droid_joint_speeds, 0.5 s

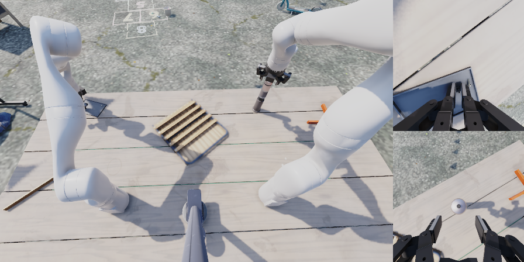R joints 19 10 16 112 17 38 134, 512 -362 253, 36 -21 -91, -51 -86 0, 63. L joints -5 55 37 86 -35 40 -92, 582 625 30, 10 20 -98, 57 79 22, 10. Camera -92 -3 811, 52 -2 -85, -4 -100 0

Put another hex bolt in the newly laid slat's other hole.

[0.00, 0.00, 0.00, 0.00, 0.00, 0.00, 0.00, 0.27, 0.01, -0.04, 0.03, -0.01, 0.02, 0.05, -0.01, 0.88]
